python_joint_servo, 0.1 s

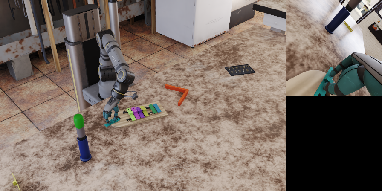R joints 32 12 13 94 -42 67 87, 437 -246 28, 0 0 -100, -4 -100 0, 9, tips 13 24 104, 13 55 105, 5 37 62. Torso joints 260. Base. Camera 1413 -851 967, -63 52 -58, 65 76 -3
arm.servo_j([0.562, 0.211, 0.226, 1.648, -0.725, 1.173, 1.519])
arm.gripper.move(0.009)
arm.move_thumb(0.013, 0.024, 0.104)
arm.move_index(0.013, 0.055, 0.105)
arm.move_middle(0.005, 0.037, 0.062)
torso.move(0.260)
base.move(0.000, 0.000, 0.000)

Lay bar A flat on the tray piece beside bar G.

arm.gripper.move(0.002)
arm.move_thumb(0.012, 0.029, 0.104)
arm.move_index(0.013, 0.050, 0.105)
arm.move_middle(0.006, 0.037, 0.061)
